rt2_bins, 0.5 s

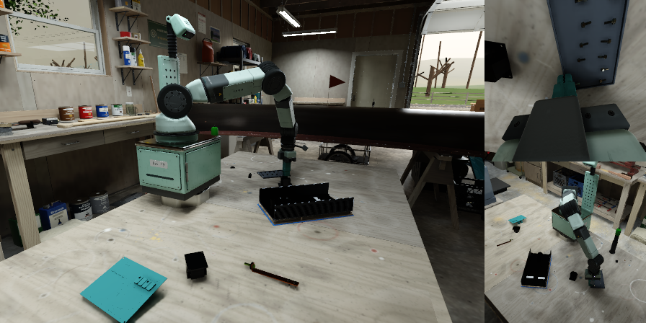R 290 443 16, -1 -1 -100, -67 74 0, 3. Camera 613 -800 418, -40 88 -26, 91 42 1

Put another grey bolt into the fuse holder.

0 128 128 128 128 127 129 207
